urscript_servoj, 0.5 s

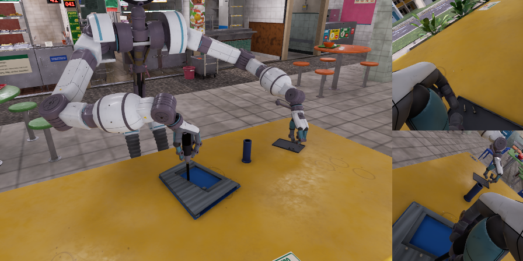R joints 72 31 -63 94 87 -76 -53, 642 -1 917, 3 -4 -100, -26 96 -5, 23, tips 19 31 152, 33 71 153, 9 77 154. L joints 17 69 -14 82 94 -39 -25, 599 636 793, -1 -12 -99, -98 20 -2, 1, tips 24 -43 133, 27 -73 135, 9 -55 93. Torso joints 518. Base. Camera 1529 -368 1458, -83 38 -42, 43 90 -3
servoj([1.2604, 0.5455, -1.0941, 1.6447, 1.5175, -1.3321, -0.9270]) # right
rq_move(206) # right
set_thumb([0.019, 0.031, 0.152]) # right
set_index([0.033, 0.071, 0.153]) # right
set_middle([0.009, 0.077, 0.154]) # right
servoj([0.2923, 1.2015, -0.2502, 1.4272, 1.6333, -0.6776, -0.4443]) # left
rq_move(254) # left
set_thumb([0.024, -0.043, 0.133]) # left
set_index([0.027, -0.073, 0.135]) # left
set_middle([0.009, -0.055, 0.093]) # left
set_torso([0.518])
set_base([0.000, 0.000, 0.0000])

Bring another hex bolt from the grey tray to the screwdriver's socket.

servoj([1.2579, 0.5465, -1.0939, 1.6450, 1.5185, -1.3309, -0.9281]) # right
rq_move(238) # right
set_thumb([0.023, 0.061, 0.143]) # right
set_index([0.031, 0.058, 0.148]) # right
set_middle([0.008, 0.060, 0.146]) # right
servoj([0.2896, 1.2037, -0.2483, 1.4297, 1.6347, -0.6760, -0.4435]) # left
set_base([0.000, 0.000, -0.0003])
